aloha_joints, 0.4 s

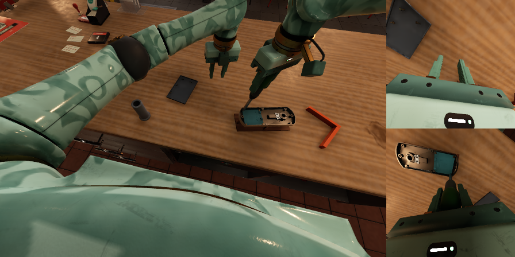R joints 129 29 -116 106 135 -86 56, 487 -120 183, 0 1 -100, -62 79 0, 35. L joints 87 1 -69 57 107 -121 -69, 603 13 96, 0 0 -100, 30 -95 0, 36. Torso joints 234. Base. Camera 171 13 485, 40 9 -91, 23 -97 0
[1.512, 0.022, -1.199, 1.003, 1.862, -2.117, -1.210, 0.33, 2.252, 0.508, -2.020, 1.849, 2.349, -1.504, 0.970, 0.32, 0.234, 0.000, 0.000, 0.000]

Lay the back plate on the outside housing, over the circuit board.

[1.512, 0.021, -1.199, 1.003, 1.862, -2.117, -1.210, 0.33, 2.317, 0.553, -2.008, 1.845, 2.436, -1.577, 0.945, 0.23, 0.234, 0.000, 0.000, 0.000]
